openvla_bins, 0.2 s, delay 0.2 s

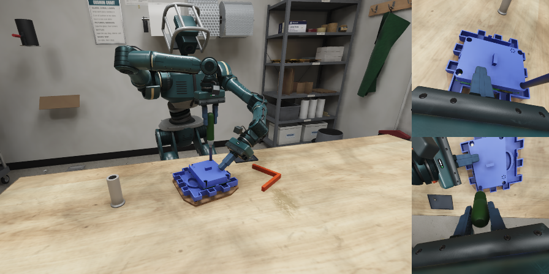R 17 -62 821, 2 94 34, -89 18 -42, 30. L 62 114 794, -70 71 -12, -45 -30 84, 0. Base. Camera 466, -2 -94 -35

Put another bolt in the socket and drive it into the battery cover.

128 128 128 128 128 128 0 128 128 128 128 128 128 0 128 128 128
